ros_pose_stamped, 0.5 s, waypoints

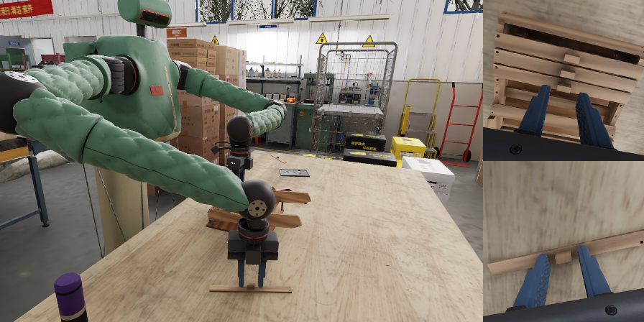R 777 -546 786, 0 0 -100, 93 37 0, 34. L 613 -224 871, 0 0 -100, 0 100 0, 32. Camera 946 -1071 1248, -34 89 -29, 93 37 3
right_pose: {position: {x: 0.7772, y: -0.5459, z: 0.7855}, orientation: {x: -0.561, y: -0.828, z: 0.000, w: 0.001}}
right_gripper: {position: 0.0338}
left_pose: {position: {x: 0.6134, y: -0.2243, z: 0.8712}, orientation: {x: 0.000, y: -1.000, z: 0.001, w: 0.002}}
left_gripper: {position: 0.0318}

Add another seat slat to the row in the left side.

right_pose: {position: {x: 0.7758, y: -0.5469, z: 0.7783}, orientation: {x: -0.561, y: -0.828, z: 0.000, w: 0.000}}
right_gripper: {position: 0.0000}
left_pose: {position: {x: 0.6130, y: -0.2242, z: 0.8715}, orientation: {x: 0.001, y: -1.000, z: 0.001, w: 0.002}}
